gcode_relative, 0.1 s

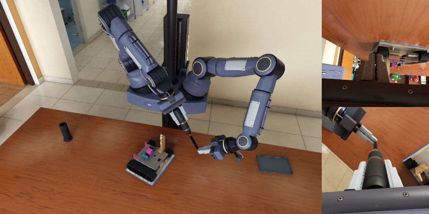R 392 137 241, 8 49 -87, 60 -72 -35, 32. L 408 240 82, -14 -79 -60, 99 -17 -1, 2. Base. Camera 1143 244 915, -76 -20 -62, -24 97 -1

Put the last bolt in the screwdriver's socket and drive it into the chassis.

T1 G91 G1 X0.0 Y0.0 Z0.0 A0.0 B0.0 C0.0 S0.0
T2 G91 G1 X0.0 Y0.0 Z0.0 A0.0 B0.0 C0.0 S0.0
